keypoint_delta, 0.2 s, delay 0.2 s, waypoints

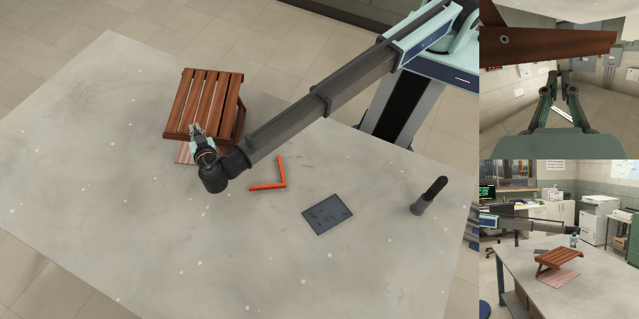R -140 952 748, -31 23 92, -95 1 -32, 6. Base. Camera 1177, 0 83 55, 100 0 0

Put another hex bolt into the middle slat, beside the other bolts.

R501508500494500499504500502 B500499500
